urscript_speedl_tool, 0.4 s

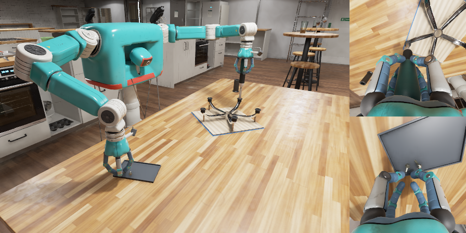R -189 479 622, 0 100 0, 27 0 -96, 21, tips 0 -17 123, 17 0 123, 0 17 123, -17 0 123. L 378 275 1215, 2 100 -2, -14 -2 -99, 25, tips 0 16 123, 15 0 122, 0 -22 122, -22 0 122. Base. Camera 512, 0 41 91, 100 0 0

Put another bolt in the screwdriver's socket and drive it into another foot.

speedl(in_tool([0.000, 0.000, -0.001, 0.00, 0.00, 0.00]), a=5) # right
rq_move(211) # right
set_thumb([0.000, 0.000, 0.000]) # right
set_index([0.000, 0.000, 0.000]) # right
set_middle([0.000, 0.000, 0.000]) # right
set_ring([0.000, 0.000, 0.000]) # right
speedl(in_tool([-0.001, -0.001, -0.013, 0.00, 0.00, 0.00]), a=5) # left
rq_move(236) # left
set_thumb([0.000, 0.000, 0.001]) # left
set_index([0.001, 0.000, -0.002]) # left
set_middle([0.000, 0.000, 0.000]) # left
set_ring([-0.003, 0.000, 0.000]) # left
set_base([0.000, 0.000, 0.000])
